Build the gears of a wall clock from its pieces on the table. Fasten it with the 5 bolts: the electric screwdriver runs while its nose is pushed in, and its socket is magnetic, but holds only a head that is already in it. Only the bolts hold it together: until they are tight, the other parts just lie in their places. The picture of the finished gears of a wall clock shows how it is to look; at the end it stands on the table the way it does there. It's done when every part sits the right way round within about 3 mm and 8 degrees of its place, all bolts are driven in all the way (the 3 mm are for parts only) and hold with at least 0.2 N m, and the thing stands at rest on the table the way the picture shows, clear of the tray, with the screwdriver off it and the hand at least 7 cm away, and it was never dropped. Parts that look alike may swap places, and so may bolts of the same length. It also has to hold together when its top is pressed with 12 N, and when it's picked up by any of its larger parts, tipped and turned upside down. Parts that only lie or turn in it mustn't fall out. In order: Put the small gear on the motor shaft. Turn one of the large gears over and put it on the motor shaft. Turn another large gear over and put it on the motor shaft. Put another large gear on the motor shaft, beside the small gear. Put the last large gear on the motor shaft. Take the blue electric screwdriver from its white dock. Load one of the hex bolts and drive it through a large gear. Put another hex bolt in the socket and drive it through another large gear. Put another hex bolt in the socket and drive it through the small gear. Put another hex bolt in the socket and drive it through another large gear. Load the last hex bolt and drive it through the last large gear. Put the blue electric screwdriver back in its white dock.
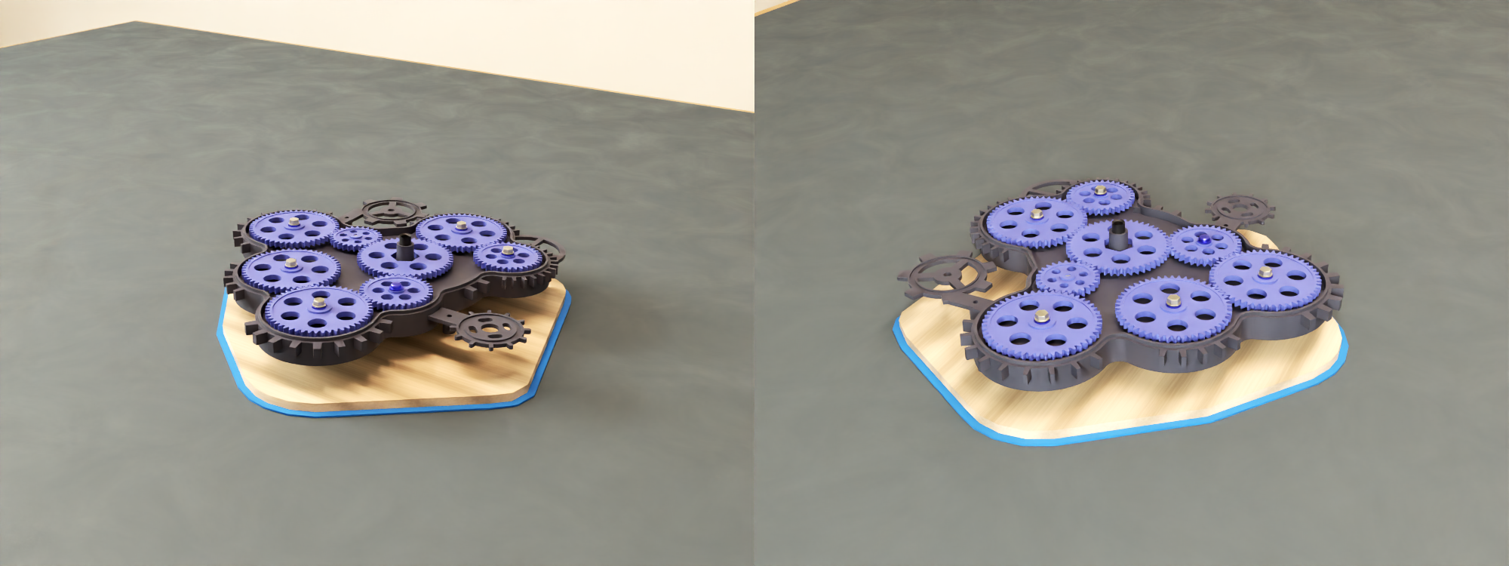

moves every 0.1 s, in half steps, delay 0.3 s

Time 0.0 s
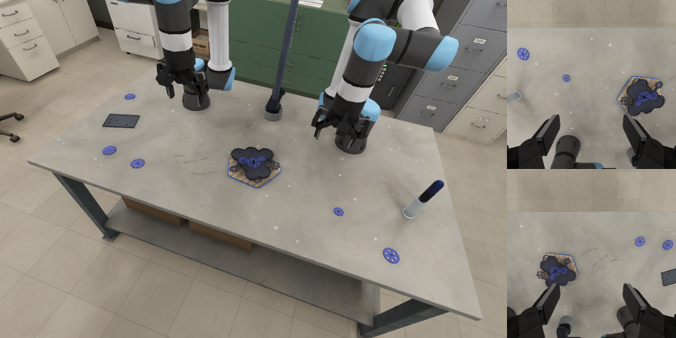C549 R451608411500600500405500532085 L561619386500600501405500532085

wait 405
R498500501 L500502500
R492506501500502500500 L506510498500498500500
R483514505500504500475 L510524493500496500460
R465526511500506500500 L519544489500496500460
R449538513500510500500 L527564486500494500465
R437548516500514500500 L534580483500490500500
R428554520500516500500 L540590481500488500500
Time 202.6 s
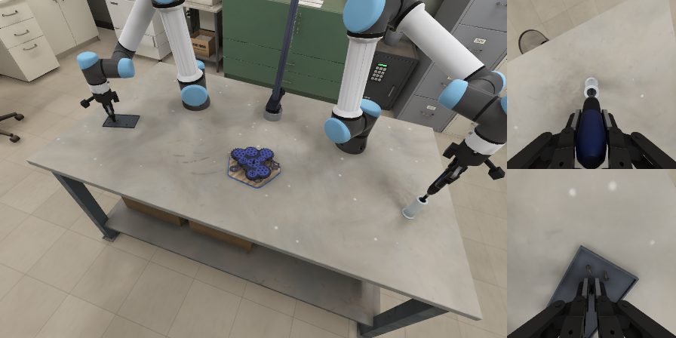C549 R338695492500600500448500586007 L661643377500600500433500426030

L460450513
L449464518
L445478519
L451488517
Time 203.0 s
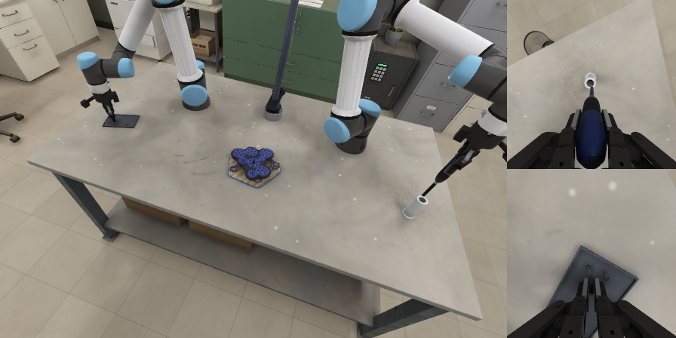C549 R338695492500600500448500586007 L657630379500600500433500426030

L465494511
L481496506
L493498503
hold
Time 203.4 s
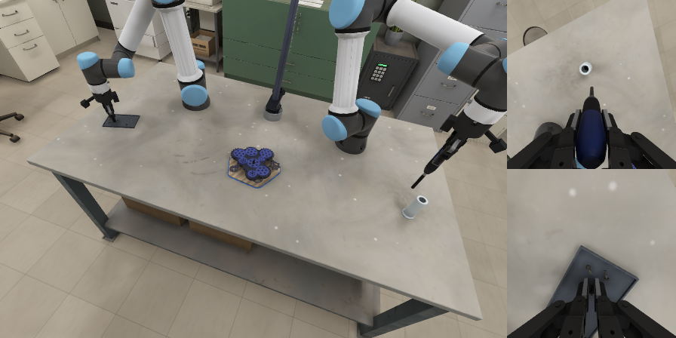C549 R338695492500600500448500586007 L646626382500600500433500426030

hold
hold
hold
hold
hold
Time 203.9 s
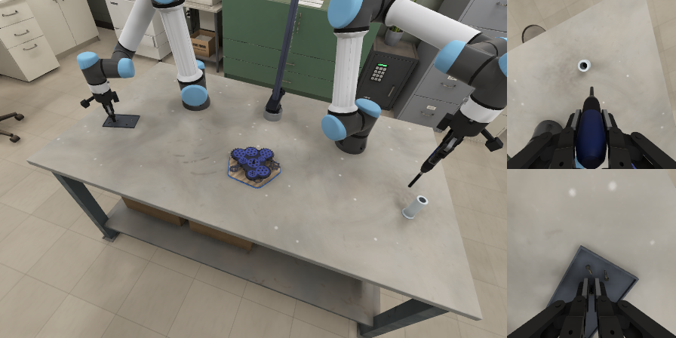C549 R338695492500600500448500586007 L645626383500600501433500426030

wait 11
R500500500500502500497
hold
hold
hold
hold
hold
hold
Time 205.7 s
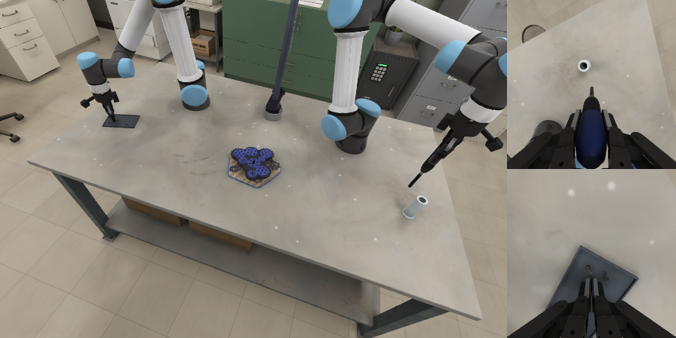C549 R338695492500600500449500586002 L645626383500600501433500426030

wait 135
R500496500 L494500501500502500500
R502490499 L483500505500504500500
R506480498500498500500 L466500512500508500500
R511466495498498496500 L449500518500512500500
R525454487498498490500 L431500521500516500500
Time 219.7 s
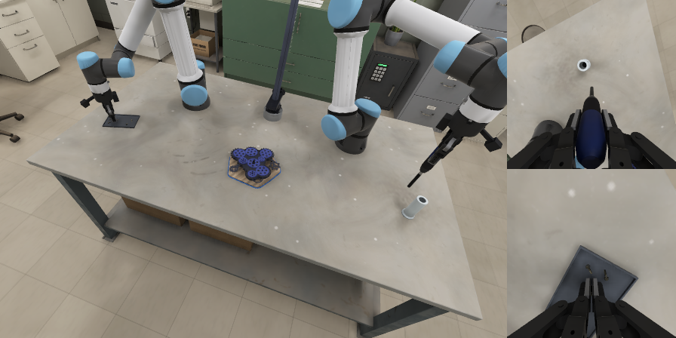C549 R338694492500600500449500586002 L643626383500600501431500427030

R541446480497496484500 L415500526501520502500
R561448474499494477500 L410500528501522502500
R574454466499494472500 L409500526498522501500
R584466462499494468500 L406500525498524501500
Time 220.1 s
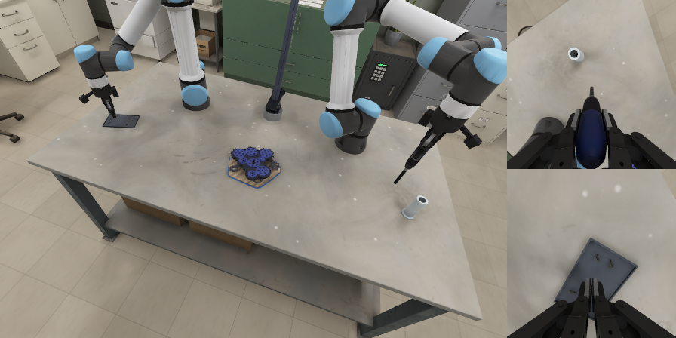C549 R342686490504600499448503585002 L631626387500600501425501434030

R589478459498494466500 L407502527501524502500
R594490459502494464500 L407502527501522502500
R594496459504494463500 L408502529501522502500
R595500459506494463500 L407500532499522503500
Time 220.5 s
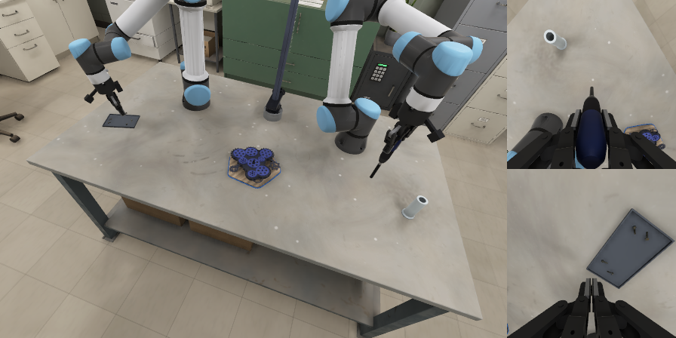C549 R359678482524597499446515583002 L610627393501600500414501449030

R595498457507496462500 L407500532500522504500
R595498457510496463500 L409500531501524502500
R595498457514496466500 L408502529501524502500
R597500458515496465500 L406502530501522502500
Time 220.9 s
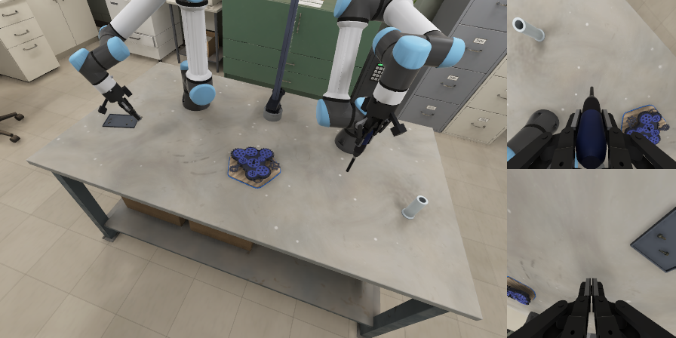C549 R380677473548588504447525581002 L590627400501600500407501464030

R594498459516498467500 L408502529501522502500
R594498459519498468500 L408502529499522503500
R594498459521498469500 L409502526500522504500
R594500459524498470500 L407502527502522504500
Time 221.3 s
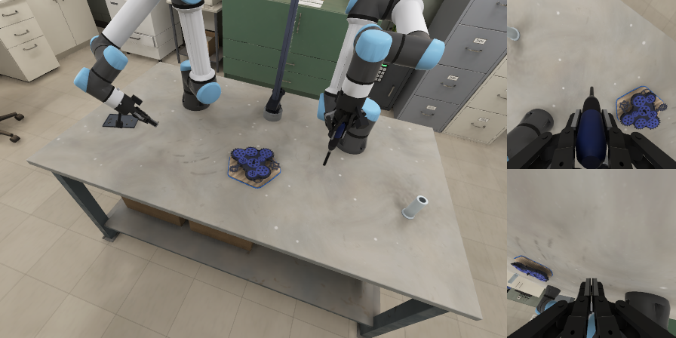C549 R400676464568572515451529583002 L570628407502600500402502481030

R592498460526498474500 L407500527501522502500
R592498460526498475500 L408500529501522502500
R591498458529498477500 L408502529501524502500
R587500460530498478500 L407502527501524502500
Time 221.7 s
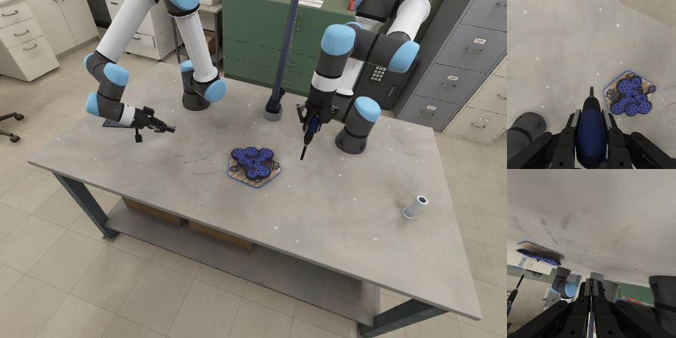C549 R423676454581551529455522587002 L547629414501600500400501500030

R586504463531498480500 L405502528502522504500
R582508469528500484500 L405502528502522504500
R576510478523500488500 L409502526501522502500
R565508489518500490500 L407502527501522502500
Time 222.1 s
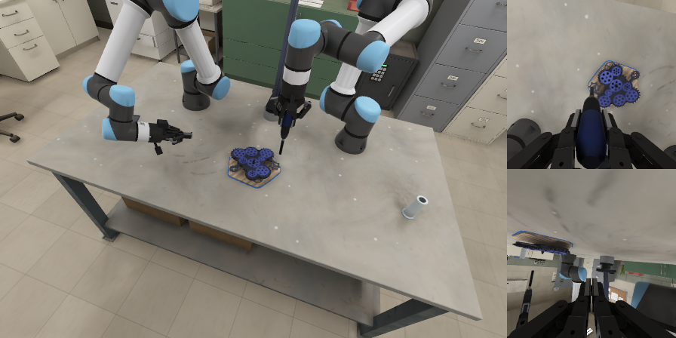C549 R440675446586533539455511589002 L529629420501600500401501516030

R552506499510500493500 L405502528501522502500
R537504506505502496500 L405502528501524502500
R523502508 L407502527501524502500
R511502506 L407504527501522502500
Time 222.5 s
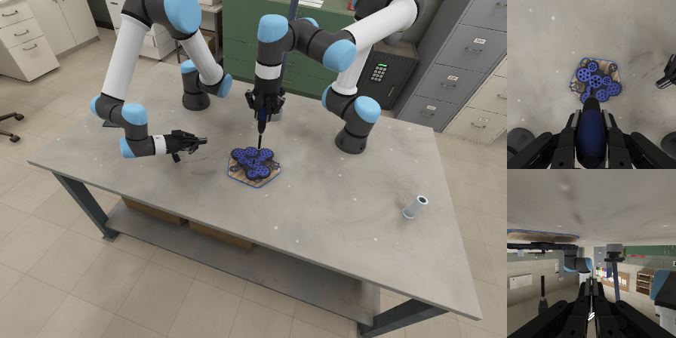C549 R456677443587520545454501589002 L509630426501600500405501532030

R505500502500500500500 L407504527501522502500
L410504528501522502500
R500500500 L414504528501520502500
L424504526501516502500
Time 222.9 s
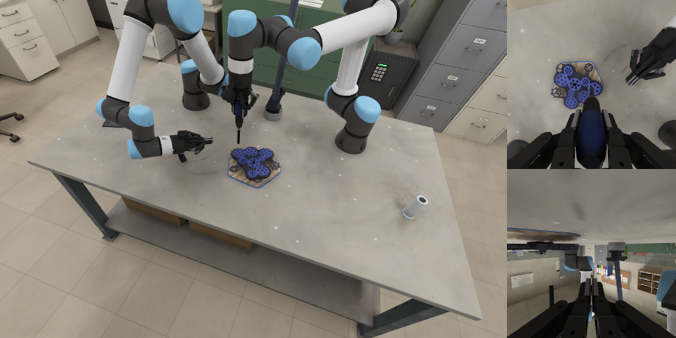C549 R460677444588518544455500589002 L488631433501600500412501548030

L442506523501512502500
L462506519499508503500
L481504512
L493502505
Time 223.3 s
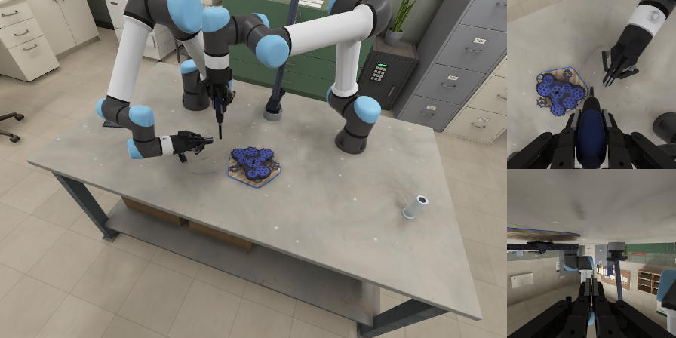C549 R460677444588518544455500589002 L469632440501600500420501561030

hold
L500498500
hold
hold
